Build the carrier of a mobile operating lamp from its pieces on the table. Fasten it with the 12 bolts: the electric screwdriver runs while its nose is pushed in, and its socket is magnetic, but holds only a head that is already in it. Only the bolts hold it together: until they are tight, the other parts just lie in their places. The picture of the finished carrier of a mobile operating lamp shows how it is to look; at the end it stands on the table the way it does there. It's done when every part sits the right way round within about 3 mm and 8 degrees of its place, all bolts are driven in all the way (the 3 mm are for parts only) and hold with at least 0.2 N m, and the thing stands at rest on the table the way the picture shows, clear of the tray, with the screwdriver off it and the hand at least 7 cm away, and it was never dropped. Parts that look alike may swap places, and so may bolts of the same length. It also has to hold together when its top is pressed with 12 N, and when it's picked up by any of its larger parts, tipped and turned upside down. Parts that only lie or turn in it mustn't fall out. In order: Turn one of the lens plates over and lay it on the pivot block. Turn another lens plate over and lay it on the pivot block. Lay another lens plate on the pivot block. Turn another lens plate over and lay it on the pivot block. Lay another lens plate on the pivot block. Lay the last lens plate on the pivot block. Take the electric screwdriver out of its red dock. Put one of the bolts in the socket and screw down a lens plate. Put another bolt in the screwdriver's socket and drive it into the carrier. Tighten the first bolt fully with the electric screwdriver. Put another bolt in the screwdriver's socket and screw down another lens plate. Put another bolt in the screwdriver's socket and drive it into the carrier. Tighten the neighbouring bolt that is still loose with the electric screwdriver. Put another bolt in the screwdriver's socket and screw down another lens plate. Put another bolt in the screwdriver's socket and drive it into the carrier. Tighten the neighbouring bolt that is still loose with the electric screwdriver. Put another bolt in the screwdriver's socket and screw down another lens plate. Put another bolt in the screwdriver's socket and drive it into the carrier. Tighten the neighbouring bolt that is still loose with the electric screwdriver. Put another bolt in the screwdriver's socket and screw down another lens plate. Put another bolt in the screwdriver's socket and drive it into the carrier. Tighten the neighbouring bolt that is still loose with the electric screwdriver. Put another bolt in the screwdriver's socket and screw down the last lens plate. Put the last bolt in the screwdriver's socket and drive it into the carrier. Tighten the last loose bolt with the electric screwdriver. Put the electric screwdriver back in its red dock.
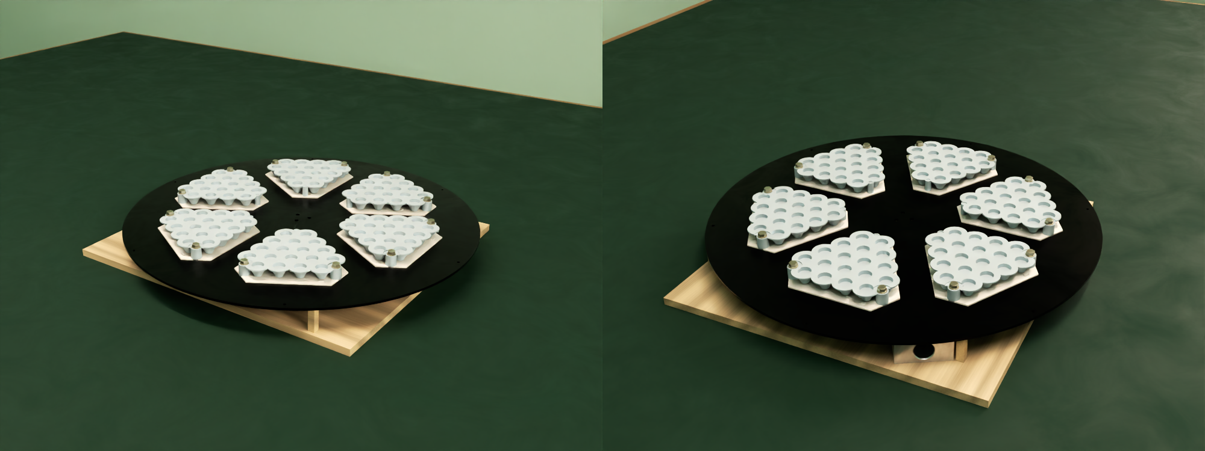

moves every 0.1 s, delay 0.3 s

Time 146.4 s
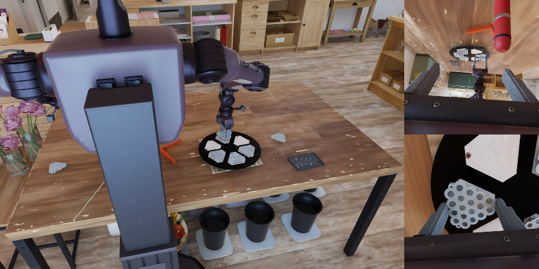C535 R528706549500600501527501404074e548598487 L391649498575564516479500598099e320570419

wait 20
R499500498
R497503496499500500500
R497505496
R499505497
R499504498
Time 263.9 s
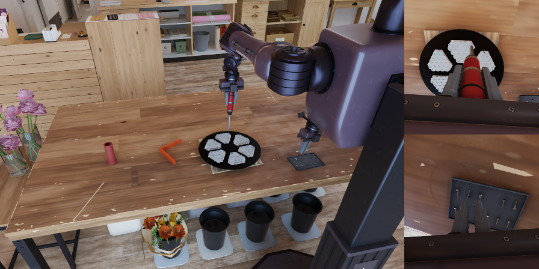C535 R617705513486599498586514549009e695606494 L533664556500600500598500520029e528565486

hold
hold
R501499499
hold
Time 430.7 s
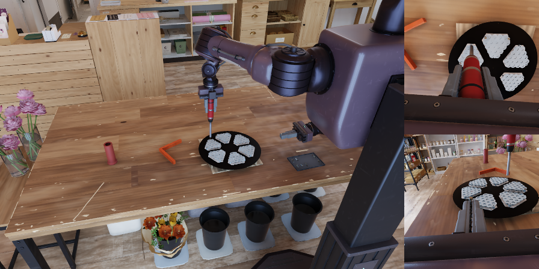C535 R591687520403513480480500598002e691615488 L508666543500600500598499520029e508565474

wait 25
L501500498
L500503497
L500504497
L500503498
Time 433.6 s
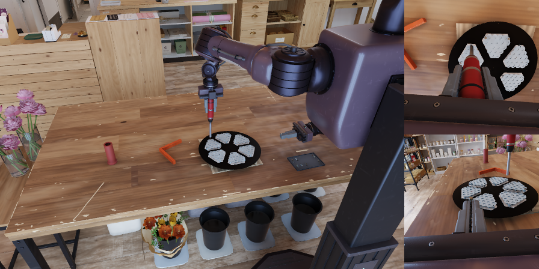C535 R591687520403513480480500598002e691615488 L508666543500600500598499520029e508565474

L500502499
L500501498
hold
L500500498
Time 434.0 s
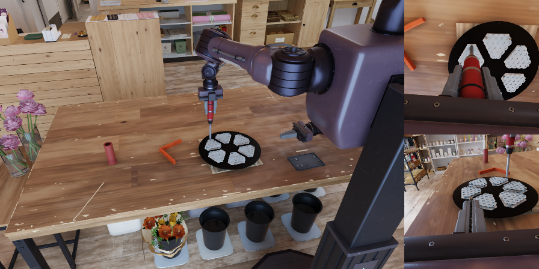C535 R591687520403513480480500598002e691615488 L508668543500600500598499520029e508566474

L500501498
L501504498
L501506498
L501506498
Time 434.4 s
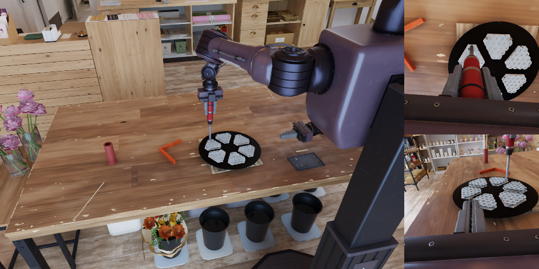C535 R591687520403513480480500598002e691615488 L508669543501600500598499520029e509567474

hold
hold
hold
L501502497
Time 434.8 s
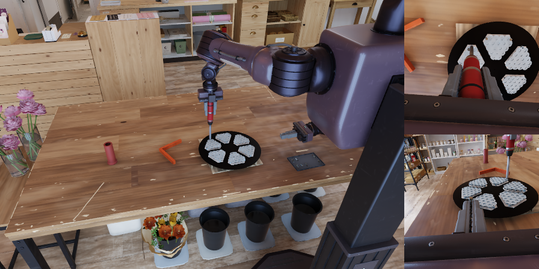C535 R591687520403513480480500598002e690615488 L508670543501600501598499520029e509567475

hold
L501503497
hold
L501503498
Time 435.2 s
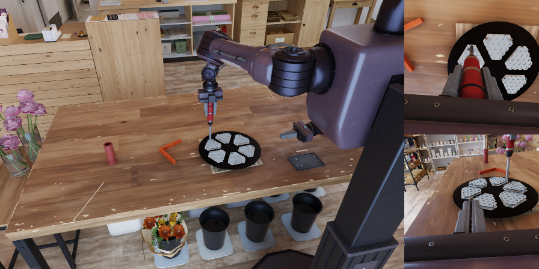C535 R591687520403513480480500598002e690615488 L508671543500600500598499520029e509568475

hold
hold
L500503498
hold
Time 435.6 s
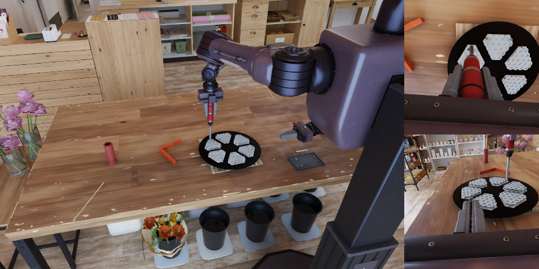C535 R591687520403513480480500598002e690615488 L508671543500600501598500520029e509568475

L501503498
hold
hold
L501503497
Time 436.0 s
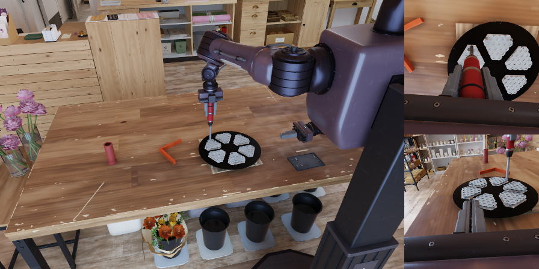C535 R591687520403513480480500598002e690615488 L508671543501600500598499520029e509568475

hold
hold
hold
hold
